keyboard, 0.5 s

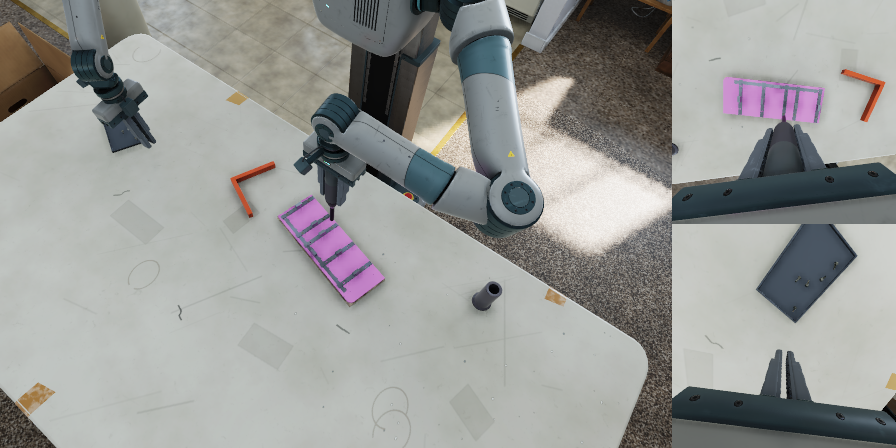R -498 999 788, 17 98 -7, 53 -3 85, 8. L 18 870 542, 0 100 1, -80 0 60, 37. Base. Camera 1056, 3 88 47, 100 -3 0

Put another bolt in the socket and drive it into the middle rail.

R> a73 f3 w39 i5 e28 j6 L> w1 x37
